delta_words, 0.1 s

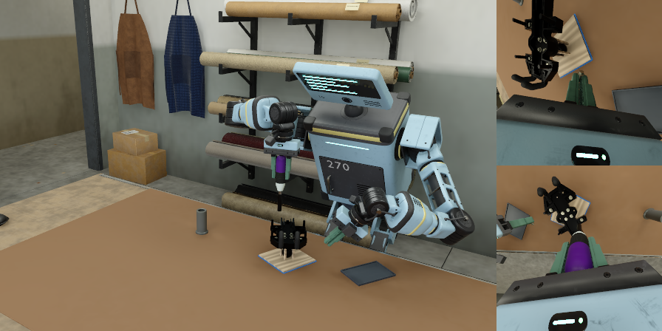R 116 534 1524, -1 100 -2, -95 0 31, 34. L 274 724 1425, -59 77 26, 78 62 -8, 4. Base. Camera 822, 0 31 95, 100 -2 0

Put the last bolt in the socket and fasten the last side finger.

R up 1 close 34 L right 2 up 5 away 2 tipaway 13 ccw 12 tipleft 1 close 4 B500500500
